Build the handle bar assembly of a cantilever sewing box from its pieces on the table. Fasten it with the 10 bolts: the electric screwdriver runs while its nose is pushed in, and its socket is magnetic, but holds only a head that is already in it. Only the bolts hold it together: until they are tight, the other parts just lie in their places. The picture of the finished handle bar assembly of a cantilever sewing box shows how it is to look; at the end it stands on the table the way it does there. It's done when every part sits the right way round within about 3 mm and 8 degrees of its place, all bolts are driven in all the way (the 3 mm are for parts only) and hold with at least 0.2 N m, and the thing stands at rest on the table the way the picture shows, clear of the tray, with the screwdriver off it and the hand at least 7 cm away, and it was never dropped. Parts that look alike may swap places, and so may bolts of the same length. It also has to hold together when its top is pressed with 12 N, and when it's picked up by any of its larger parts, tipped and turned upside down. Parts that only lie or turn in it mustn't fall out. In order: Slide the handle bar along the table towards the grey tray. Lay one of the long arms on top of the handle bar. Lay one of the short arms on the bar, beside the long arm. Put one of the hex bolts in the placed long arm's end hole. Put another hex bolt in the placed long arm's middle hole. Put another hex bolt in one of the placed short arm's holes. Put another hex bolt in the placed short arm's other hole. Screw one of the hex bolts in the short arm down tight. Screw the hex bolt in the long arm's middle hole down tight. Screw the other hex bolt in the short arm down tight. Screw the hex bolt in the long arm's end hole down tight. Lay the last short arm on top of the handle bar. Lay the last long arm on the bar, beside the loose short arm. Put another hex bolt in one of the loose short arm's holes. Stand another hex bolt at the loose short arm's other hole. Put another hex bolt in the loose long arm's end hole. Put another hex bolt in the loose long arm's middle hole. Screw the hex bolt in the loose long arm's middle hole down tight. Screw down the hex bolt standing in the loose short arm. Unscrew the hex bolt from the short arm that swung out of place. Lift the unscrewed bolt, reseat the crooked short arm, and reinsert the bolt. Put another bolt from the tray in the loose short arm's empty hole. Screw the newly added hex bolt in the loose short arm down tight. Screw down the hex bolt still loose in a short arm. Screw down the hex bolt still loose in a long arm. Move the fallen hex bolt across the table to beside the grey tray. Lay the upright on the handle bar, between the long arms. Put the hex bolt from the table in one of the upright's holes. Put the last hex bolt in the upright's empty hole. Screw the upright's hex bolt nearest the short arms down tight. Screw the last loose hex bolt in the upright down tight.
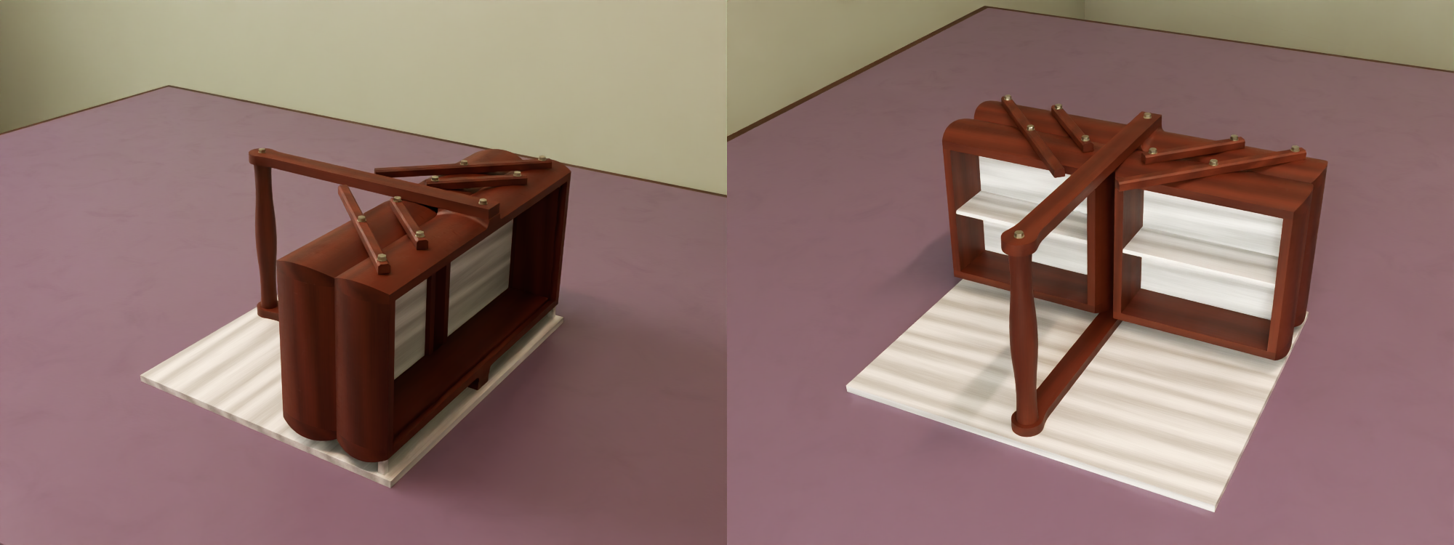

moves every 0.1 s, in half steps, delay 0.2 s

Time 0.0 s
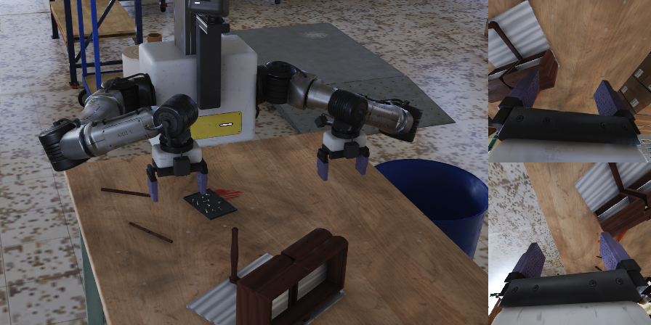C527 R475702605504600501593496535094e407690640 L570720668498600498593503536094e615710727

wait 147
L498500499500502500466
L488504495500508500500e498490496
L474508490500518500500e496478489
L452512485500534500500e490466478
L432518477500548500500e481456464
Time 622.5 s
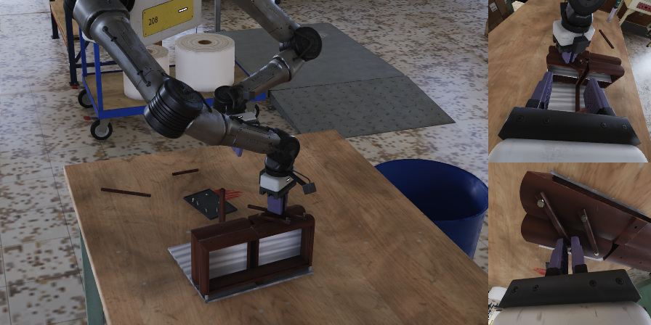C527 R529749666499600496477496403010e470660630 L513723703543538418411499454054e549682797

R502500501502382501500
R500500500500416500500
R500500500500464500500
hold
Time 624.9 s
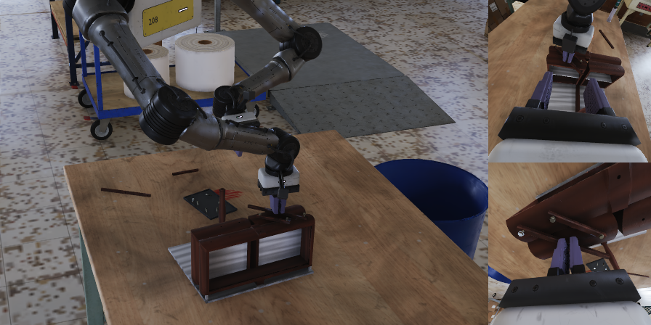C527 R529748669496600501400496508006e465667631 L513723703543538418411499454054e549681797

R497502500500618500500e483526507
R499502502500620500500
R499502502500620500500
R499502502500620500500
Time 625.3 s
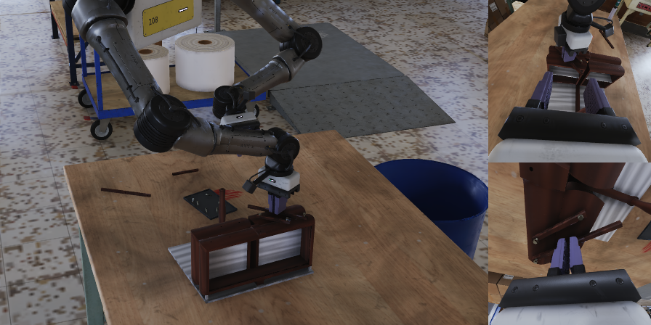C527 R530749669499600503444497583006e461673633 L513723703543538418411499454054e549682797

R499502502502618501500e484526515
R499502502503618500500
R499502502500618500500
R497502500500618500500
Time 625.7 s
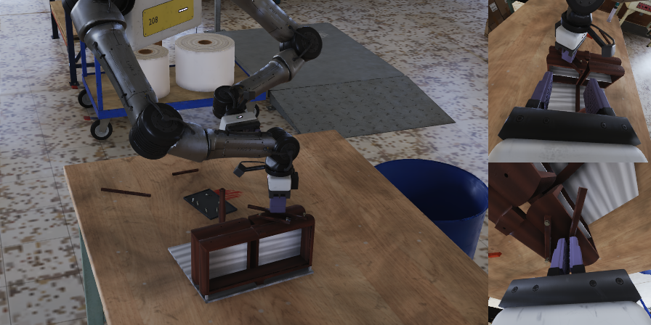C527 R532749669502600504529496596006e458679636 L513723703543538418411499454054e549681797

R497502500500620500500e484528521
R497502500500620500500
R498502499500618500500
R498502499500620500500
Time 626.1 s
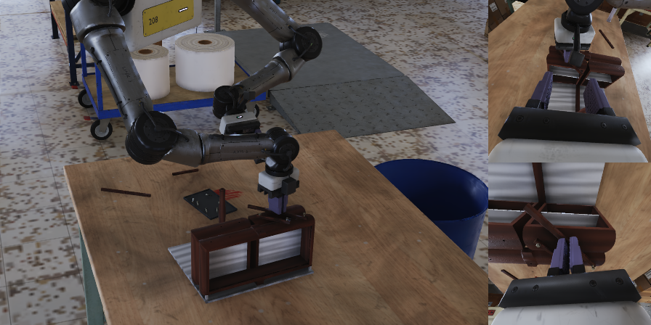C527 R532749667504600501593496537006e454686641 L513723703543538418411499454054e549681797

R498502499500620500500e486530531
R500502500500618500500
R498502499500618500500
R498502499500618500500e487528542
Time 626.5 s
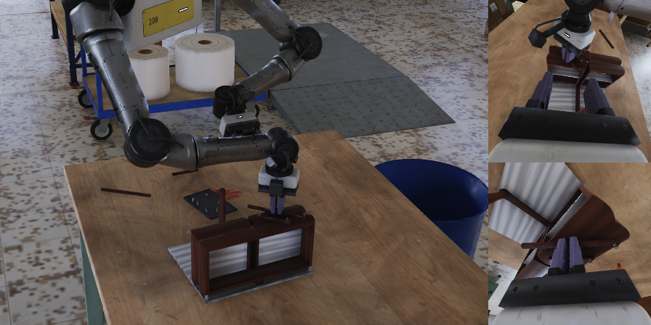C527 R531749666503600498587496451006e451693648 L513723703543538418411499454054e549682797

R498502499500574500515e492520533
R498502499500482500504
R498500499497410500500
R498500499497382500500
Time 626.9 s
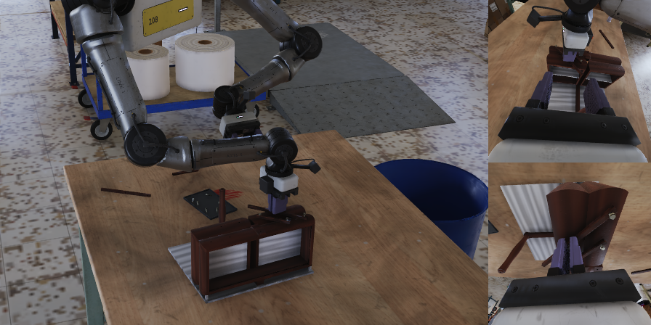C527 R531749665503600497573496432006e449696654 L513723703543538418411499454054e549681797

R500500500500378500500e514468457
R503498500502380501500
R501498498500382500500
R502500501500382500500
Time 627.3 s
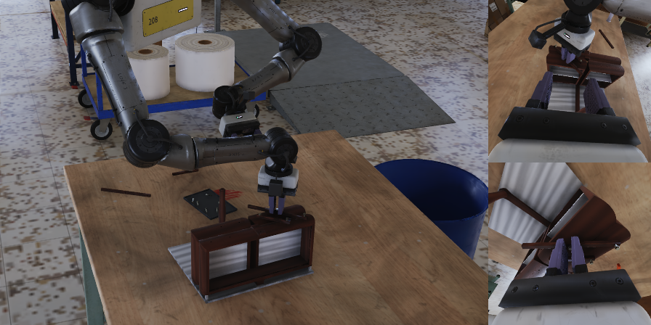C527 R532749666504600499600496504010e452690645 L513723703543538418411499454054e549682797

R500500500502382501500e518466468
R501498498502380501500
R501498498500380500500
R499500502500382500500
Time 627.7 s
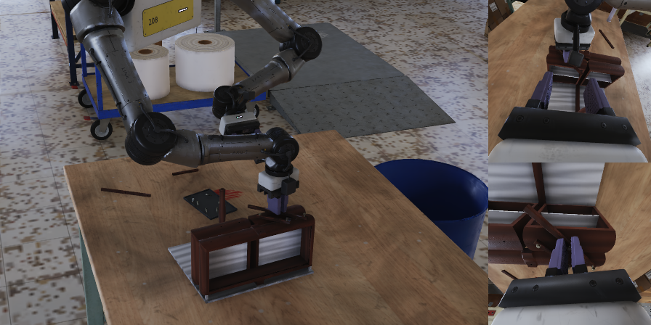C527 R532748668503600503559496581010e456683639 L513723703543538418411499454054e549682797

R499500502500382500500e516466479
R500498500500382500500
R501498498500382500500
R500500500502382501500
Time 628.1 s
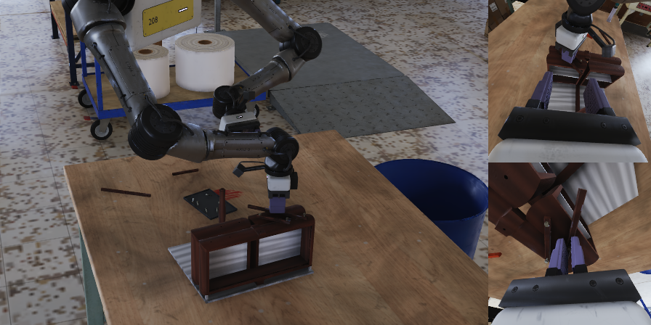C527 R531748669500600504475496597010e459676634 L513722703543538418411499454054e549681797

R500502500502382501500
R500500500500382500500e519470487
R500500500500382500500
R500500500500382500500
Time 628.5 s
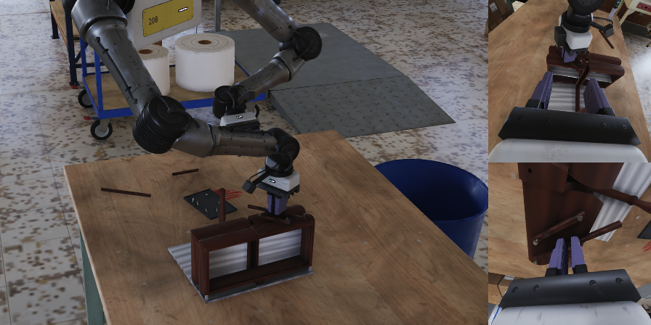C527 R529749669497600503409496541010e463671632 L513723703543538418411499454054e549682797

R500500500500382500500
R500500500500382500500
R500500500500382500500e520470496
R500500500500380500500
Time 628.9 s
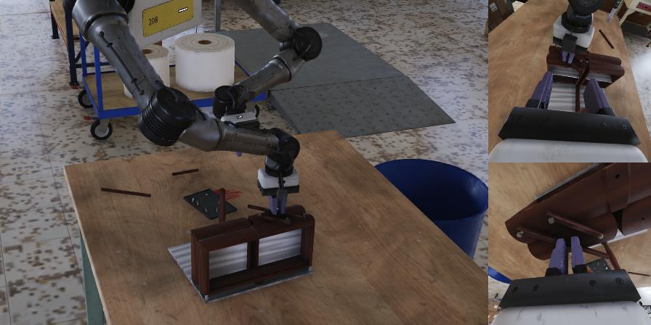C527 R528749667496600499411496455010e466666630 L513723703543538418411499454054e549682797

R500498500500380500500
R500500500500382500500
R500500500500382500490
R500500500500382500500
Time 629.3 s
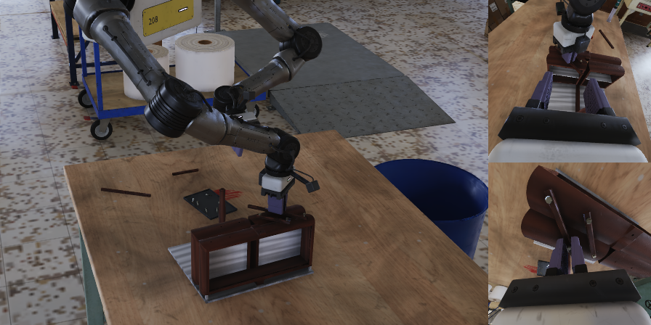C527 R529749666499600496490496401010e470660630 L513723703543538418411499454054e549681797

R499500502502404501500e516480500
R500500500500450500500
hold
hold
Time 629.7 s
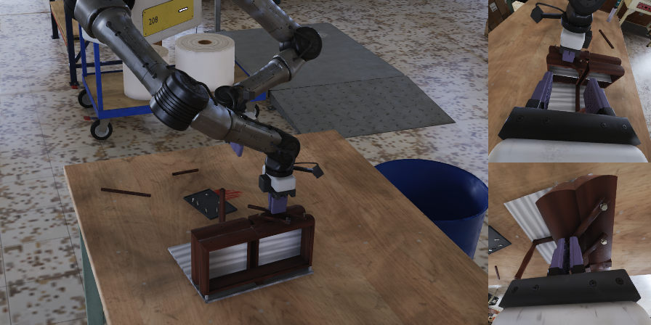C527 R530749665501600496544496410006e473656630 L513723703543538418411499454054e549682797

hold
hold
hold
hold
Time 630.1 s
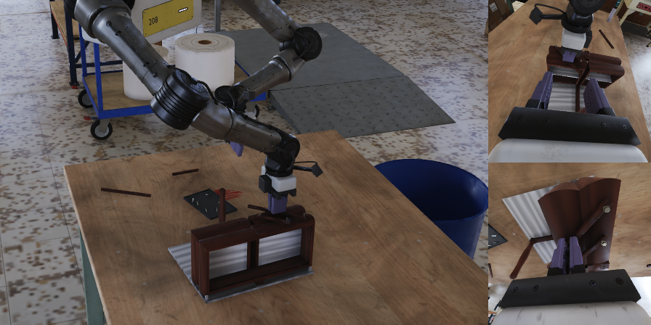C527 R530749665501600496544496410006e472656630 L513723703543538418411499454054e549682797

hold
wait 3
R500500500500536500500
R502502501500584500500
R502502501500612500500
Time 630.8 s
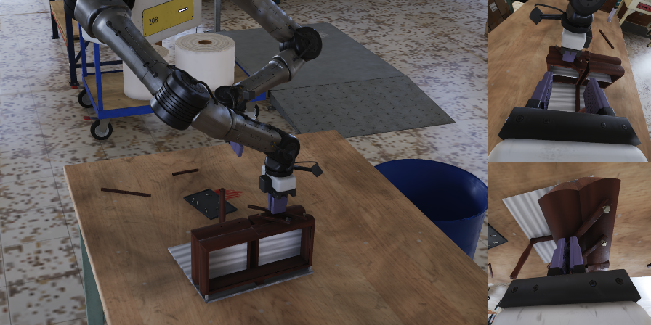C527 R529749665500600496526496403006e472657630 L513723703543538418411499454054e549682797

R502502501500618500500
R500502500501618498500e486518501
R500502500501620498500
R500502500500618500500
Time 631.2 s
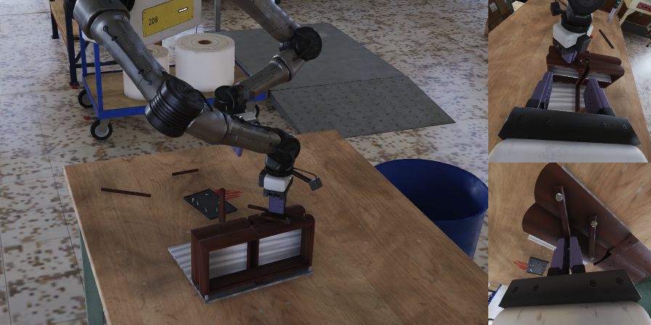C527 R528749667497600498442497419006e469662630 L513722703543538418411499454054e549681797

R500502500500618500500
R500502500500620500500
R498502499500620500500e485524505
R498500499499618502500
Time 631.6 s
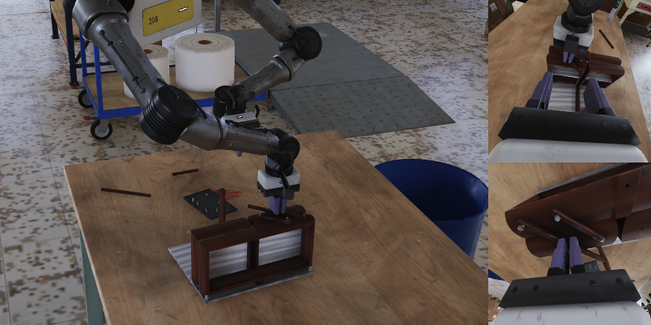C527 R528749668497600501400497495006e465667631 L513723703543538418411499454054e549681797

R498500499499618502500
R498500499500620500500
R498500499500620500500
R498500499500618500500e485524511
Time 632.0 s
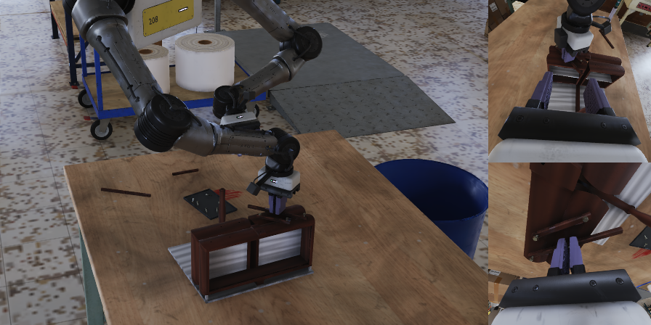C527 R530749669499600504434496575006e461673633 L513723703543538418411499454054e549681797

R498502499500618500500
R498502499500620500500
R497502500500620500500
R497502500500618500500e486528519
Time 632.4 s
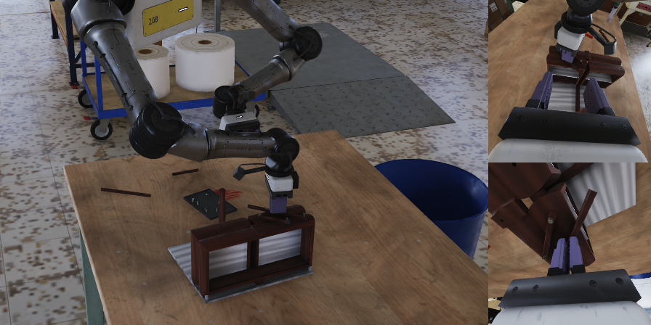C527 R532749669502600504517496598006e458679636 L513723703543538418411499454054e549681797

R497502500502618501500
R497502500502620501500
R497502500500620500500
R499502502500618500500e486528528
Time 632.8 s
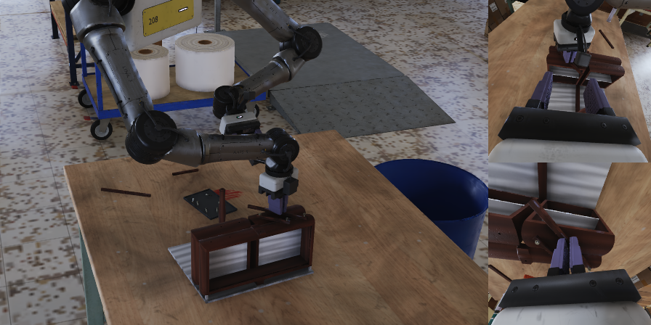C527 R532749667504600502581495558006e454686641 L513723703543538418411499454054e549681797

R499502502500618500500
R499502502500618500500
R499502502500618500500e488530538
R499502502500618500500
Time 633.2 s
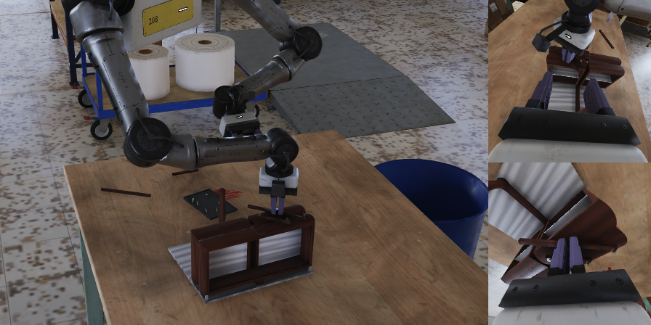C527 R531749666504600498596496473006e451692648 L513723703543538418411499454054e549681797

R500502500500616500515
R500502500500548500504
R500500500499452502500
R500500500499396502500
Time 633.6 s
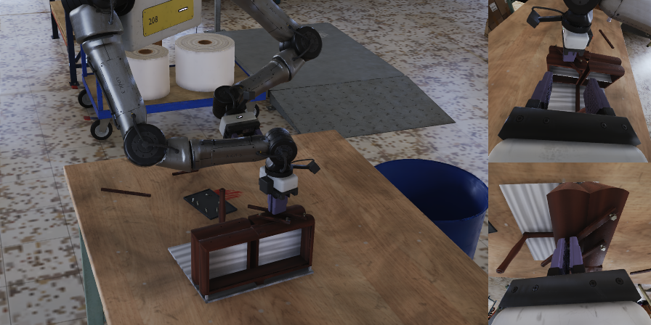C527 R530749665502600497562496422015e449697655 L513723703543538418411499454054e549681797

R503500500500382500500
R502500501501380498500
R499500502500380500500e514468459
R500502500500380500500
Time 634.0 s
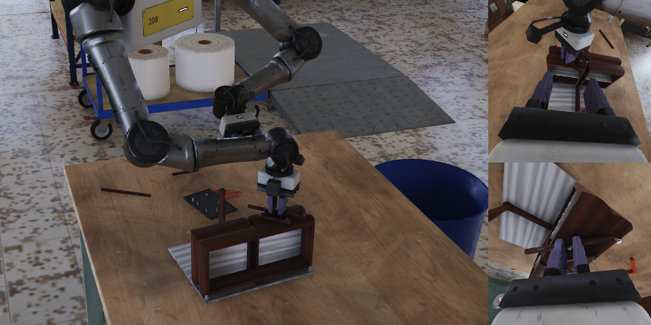C527 R532749666505600499600495498010e451692648 L513723703543538418411499454054e549681797

R501500498502380501500
R500500500502380501500
R500500500500382500500
R500500500500382500500e518466473
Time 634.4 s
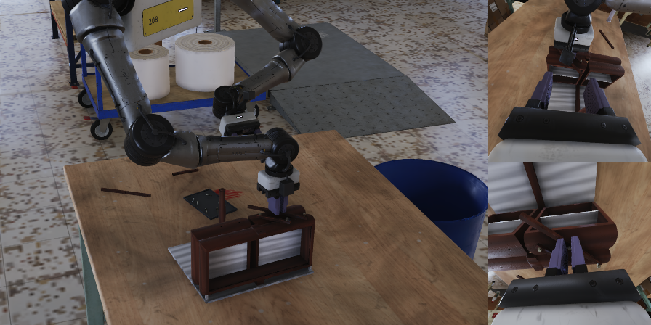C527 R532749668504600503564496577010e454685641 L513723703543538418411499454054e549681797

R498500499500380500500
R501500498500380500500
R500500500500382500500
R502500501500382500500
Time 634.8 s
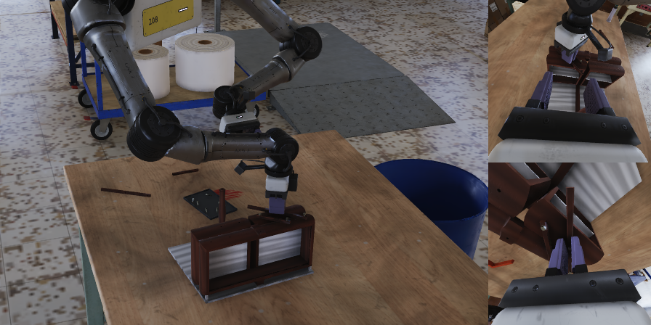C527 R531749669501600504479496598010e458679636 L513723703543538418411499454054e549681797

R500500500500380500500e520468486
R500500500500380500500
R500500500499382502500
R500500500499382502500
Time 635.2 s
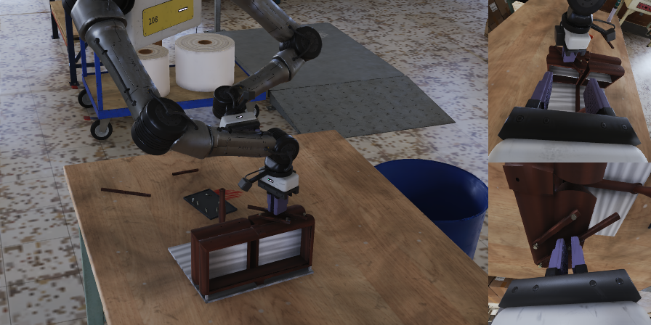C527 R529749669498600503416497555010e461672632 L513723703543538418411499453054e549681797

R500500500500380500500
R500500500502380501500e519472490
R500500500500380500500
R500500500500380500500
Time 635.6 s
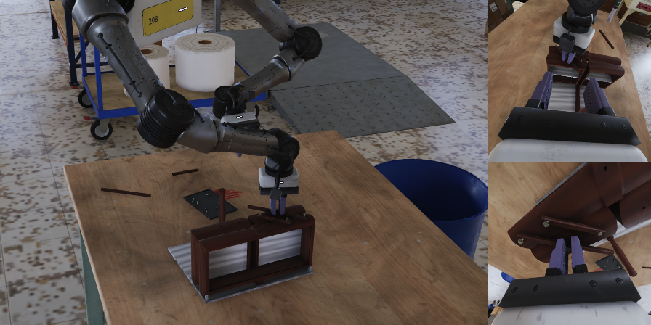C527 R528749667496600499409496459010e465667631 L513723703543538418411499454054e549682797

R500500503500382500500
R502500501500382500500e518474500
R500500500500380500490
R498500499500380500500
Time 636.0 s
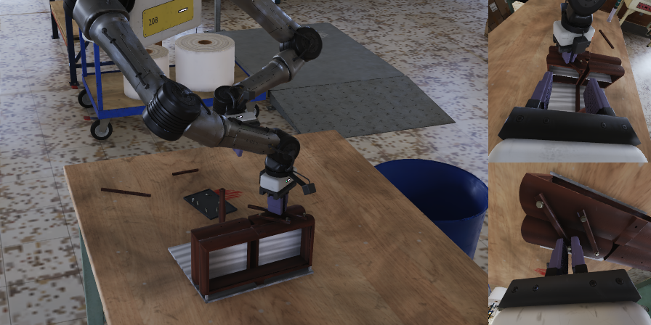C527 R529749666499600496476496403010e469661630 L513722703543538418411499453054e549682797

R498500499500382500500
R500500500500416500500
R500500500500466500500
hold
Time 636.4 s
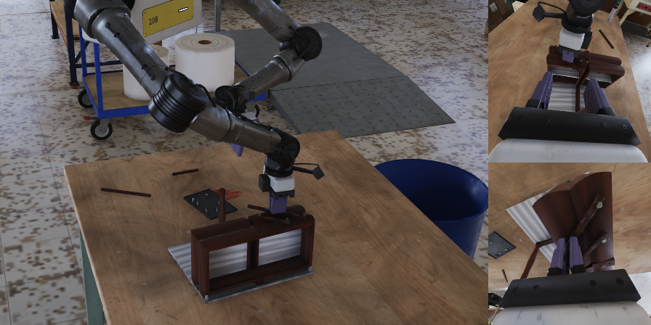C527 R530749665502600496545496411006e472658630 L513723703543538418411499454054e549682797

hold
hold
hold
hold
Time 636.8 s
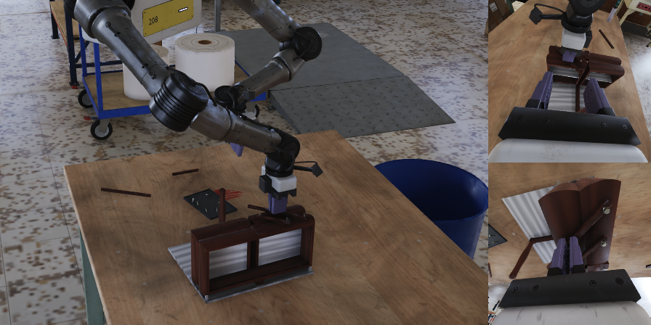C527 R530749665502600496545496411006e472657630 L513723703543538418411499454054e549682797

hold
hold
hold
hold
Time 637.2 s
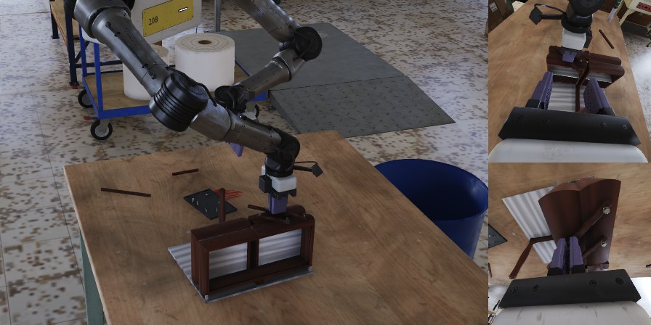C527 R530749665502600496545496411006e472657630 L513723703543538418411499454054e549681797

R500500500500510500500
R500502500500554500500e497506500
R500502500500596500500
R500502500500616500500
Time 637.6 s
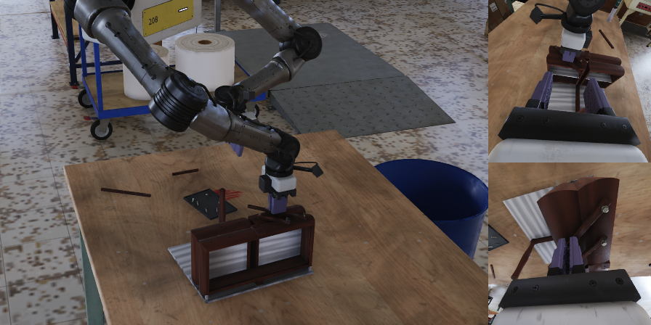C527 R529749665500600496519496402006e471658630 L513723703543538418411499454054e549682797

R500502500500620500500
R500502500500618500500e486520504
R500502500500618500500
R500502500500620500500
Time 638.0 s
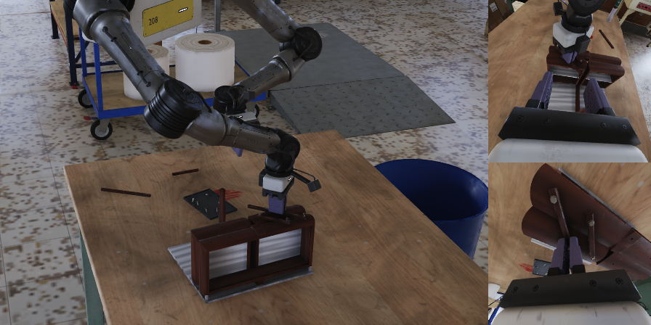C527 R528749667497600498436496423006e468663630 L513722703543538418411499454054e549681797

R500502500500620500500
R499502502500618500500e485524505
R499502502500618500500
R499502502500620500500
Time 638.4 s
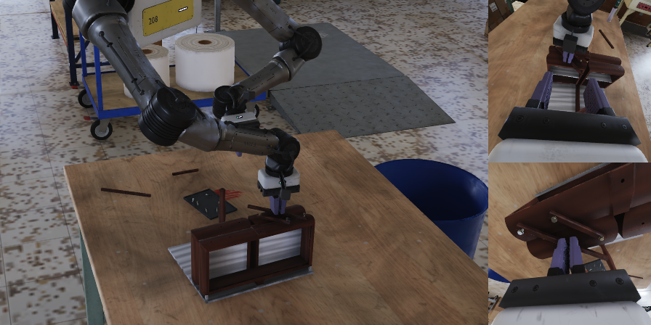C527 R528749668496600501400496502006e465668631 L513723703543538418411499454054e549681797

R500502500500620500500
R500502500500618500500
R500502500500620500500e487526512
R500502500500620500500
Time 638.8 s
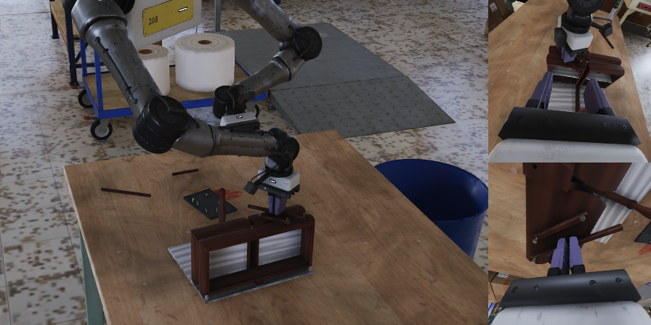C527 R530749669498600504431496572006e460674633 L513723703543538418411499454054e549681797

R500502500500618500500
R499502502500618500500
R499502502500620500500e486528519
R500502500500620500500
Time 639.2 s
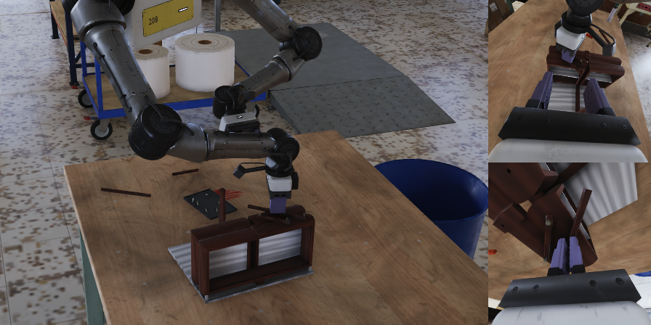C527 R532749669502600504524496597006e457680637 L513723703543538418411499454054e549681797

R500502500500618500500
R500502500500618500500
R500502500500620500500e485530526
R500502500498618499500
